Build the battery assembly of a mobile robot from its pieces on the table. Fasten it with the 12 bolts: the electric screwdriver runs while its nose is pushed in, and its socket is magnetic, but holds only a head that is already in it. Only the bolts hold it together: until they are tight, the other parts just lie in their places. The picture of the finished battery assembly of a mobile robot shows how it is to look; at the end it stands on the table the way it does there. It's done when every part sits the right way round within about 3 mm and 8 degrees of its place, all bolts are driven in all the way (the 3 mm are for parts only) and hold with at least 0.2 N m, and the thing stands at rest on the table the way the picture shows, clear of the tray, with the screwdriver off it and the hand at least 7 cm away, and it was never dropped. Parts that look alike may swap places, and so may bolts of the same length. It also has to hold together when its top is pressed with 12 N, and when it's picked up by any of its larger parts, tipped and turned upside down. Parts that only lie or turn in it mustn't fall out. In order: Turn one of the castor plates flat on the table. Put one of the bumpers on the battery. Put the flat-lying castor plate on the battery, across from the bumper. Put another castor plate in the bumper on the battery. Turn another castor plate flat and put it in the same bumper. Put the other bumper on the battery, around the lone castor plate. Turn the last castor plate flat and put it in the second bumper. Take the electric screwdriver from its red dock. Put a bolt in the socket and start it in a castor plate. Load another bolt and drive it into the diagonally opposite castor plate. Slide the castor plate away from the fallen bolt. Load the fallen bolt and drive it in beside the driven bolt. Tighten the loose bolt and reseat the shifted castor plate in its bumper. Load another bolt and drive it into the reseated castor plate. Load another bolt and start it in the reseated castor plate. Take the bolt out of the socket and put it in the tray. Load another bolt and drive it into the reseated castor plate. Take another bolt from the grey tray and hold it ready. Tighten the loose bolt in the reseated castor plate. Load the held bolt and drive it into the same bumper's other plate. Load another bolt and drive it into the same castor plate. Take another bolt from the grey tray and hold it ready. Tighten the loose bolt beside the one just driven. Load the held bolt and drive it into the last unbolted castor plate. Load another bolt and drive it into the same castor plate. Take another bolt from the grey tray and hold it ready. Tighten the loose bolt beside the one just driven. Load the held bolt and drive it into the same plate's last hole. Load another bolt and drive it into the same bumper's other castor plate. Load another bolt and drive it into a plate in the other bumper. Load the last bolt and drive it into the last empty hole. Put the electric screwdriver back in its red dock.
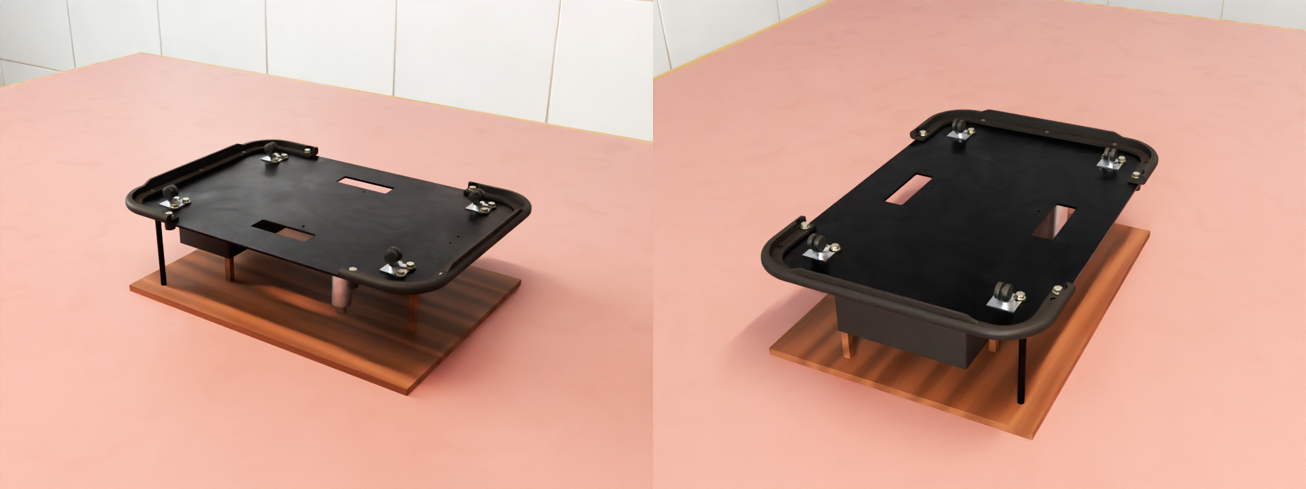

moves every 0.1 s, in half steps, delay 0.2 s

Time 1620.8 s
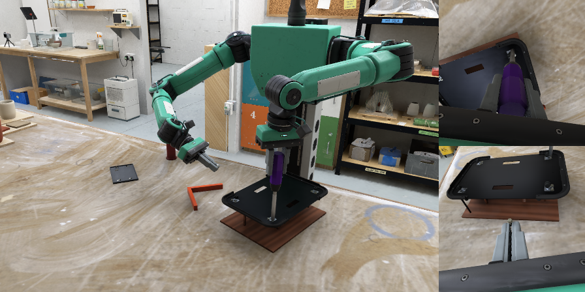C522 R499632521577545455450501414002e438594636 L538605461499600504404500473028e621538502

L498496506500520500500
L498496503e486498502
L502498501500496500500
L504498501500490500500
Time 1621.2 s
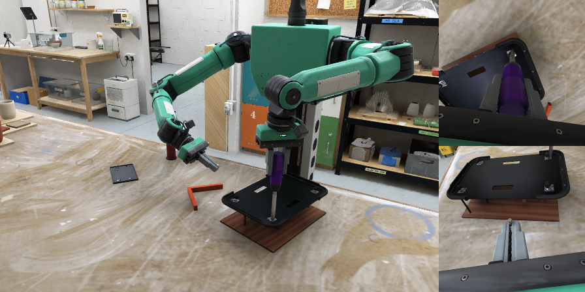C522 R499632521577546455450501414002e438594636 L538605461499600504401500483028e621538502

L504500501500494500500
L503500502
hold
hold
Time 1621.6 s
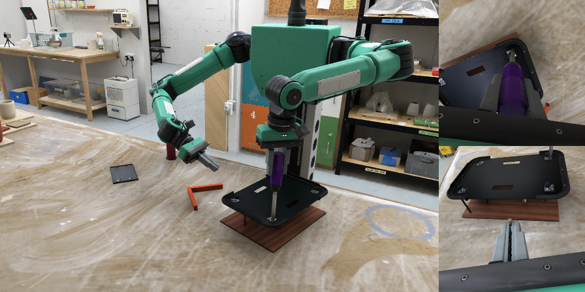C522 R499632521577545455450501414002e437594636 L538605461499600505402500479028e621537502

hold
hold
hold
hold
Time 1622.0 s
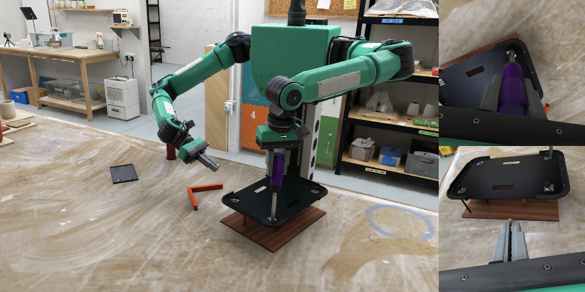C522 R499632521577545455450501414002e437594636 L538605461498600504402499479028e621537502

hold
hold
hold
hold
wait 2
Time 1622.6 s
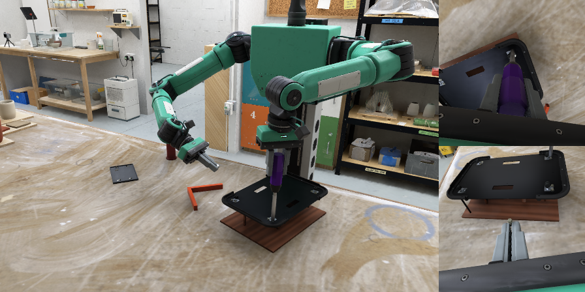C522 R499632521577545455450501414002e437594636 L538605461498600504402499479028e621537502

hold
hold
hold
hold
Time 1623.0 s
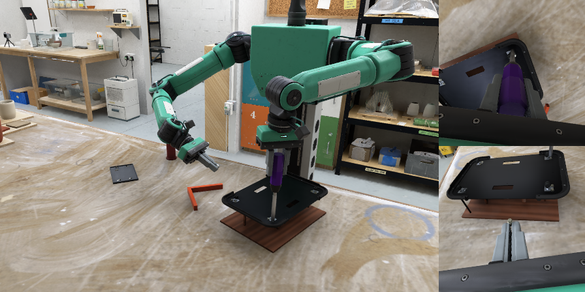C522 R499632521577546455450501414002e437594636 L538605461498600504402499479028e621537502

hold
hold
hold
hold
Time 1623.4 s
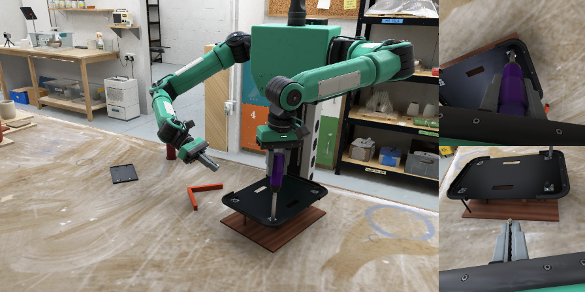C522 R499632521577545455450501414002e437594636 L538605461498600504402499479028e621537502

hold
hold
hold
L500498503
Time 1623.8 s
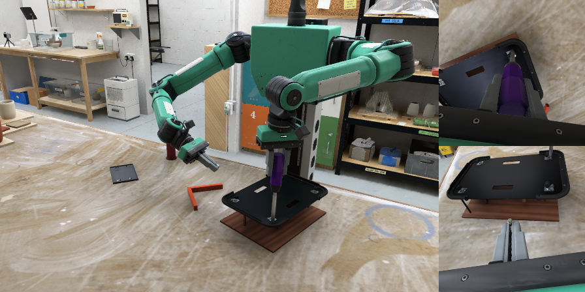C522 R499632521577545455450501414002e437594636 L538605461498600504402499479028e621537502

L500500503
L500502503
L500504503
L500506503
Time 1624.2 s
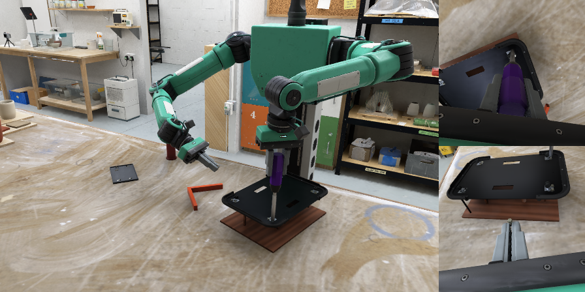C522 R499632521577545455450501414002e437594636 L538605461499600504402500479028e621537502

L503508502
hold
L503506502
hold
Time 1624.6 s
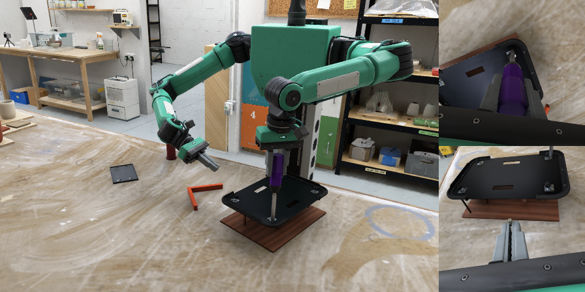C522 R499632521577545455450501414002e438594636 L538606461499600504402500479028e620538502

hold
L502506501
hold
hold
